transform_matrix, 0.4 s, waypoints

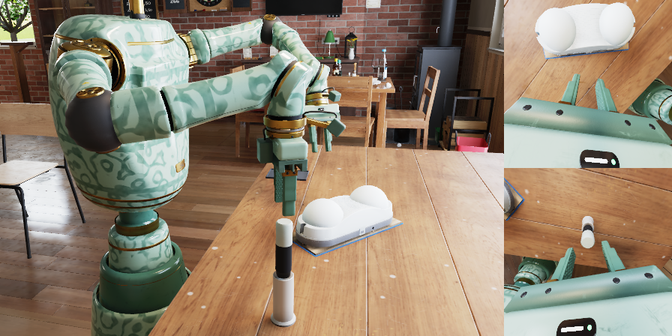R 501 -349 245, 0 0 -100, 40 -91 0, 50. L 517 165 197, 15 -30 -94, -89 -46 0, 31. Base. Camera 622 -1030 542, -24 92 -32, 97 25 -2
right matrix: 0.915 0.404 -0.004 0.501 0.404 -0.915 -0.002 -0.349 -0.004 0.000 -1.000 0.245; gripper: 0.050
left matrix: 0.437 -0.886 0.152 0.517 -0.834 -0.463 -0.299 0.165 0.336 0.004 -0.942 0.197; gripper: 0.031
base: 0.000 0.000 0.000

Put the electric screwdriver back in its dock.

done
